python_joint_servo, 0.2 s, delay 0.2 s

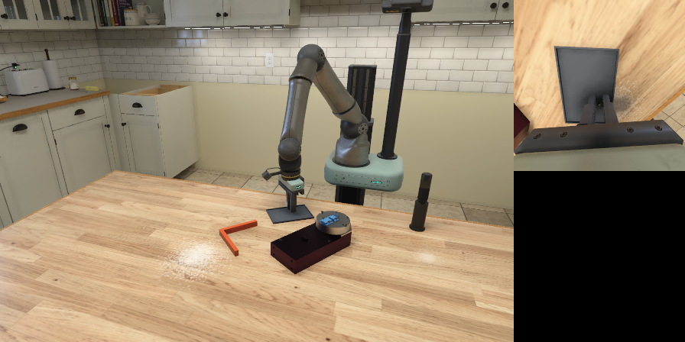R joints 44 36 28 114 -24 39 -132, 462 -163 16, -4 5 -100, -76 -65 0, 13. Torso joints 431. Base. Camera 1518 95 608, -87 -32 -38, -34 94 -2
arm.servo_j([0.774, 0.628, 0.486, 1.994, -0.413, 0.675, -2.311])
arm.gripper.move(0.013)
torso.move(0.431)
base.move(0.000, 0.000, 0.000)

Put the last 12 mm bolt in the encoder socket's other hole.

arm.gripper.move(0.000)
